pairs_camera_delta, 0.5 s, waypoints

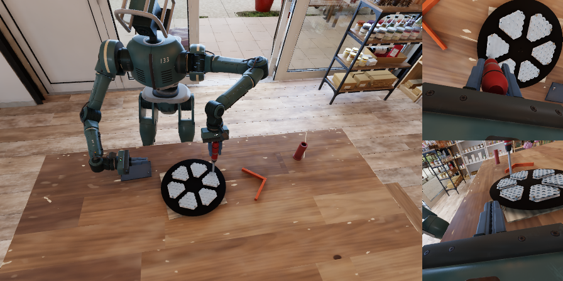R -314 97 1074, 96 -5 26, 21 74 -63, 2. L 17 52 991, 2 83 56, -98 13 -17, 30. Base. Camera 983, 4 -66 -75

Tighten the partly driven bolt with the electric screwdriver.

R: position x=+0 y=+0 z=+0 grip=-2 | L: position x=+1 y=+1 z=+3 rotation rx=-0.1 ry=+0.3 rz=-0.2 grip=-30 | base forward=+0 left=+0 turn_left=+0.0
